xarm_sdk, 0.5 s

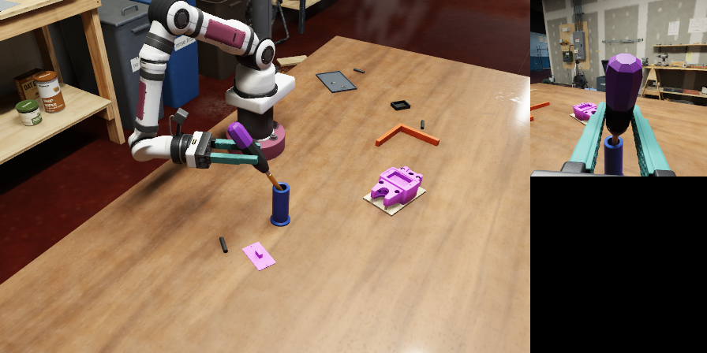R 170 -270 952, 92 40 2, 40 -91 -8, 32. Camera 630 -968 1528, -42 68 -61, 85 53 0
arm.set_servo_cartesian([170.4, -270.4, 952.1, -79.4, -85.3, -77.0])
arm.set_gripper_position(343)

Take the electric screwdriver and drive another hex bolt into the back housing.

arm.set_servo_cartesian([180.1, -263.1, 970.1, -167.2, -83.6, 15.6])
arm.set_gripper_position(4)
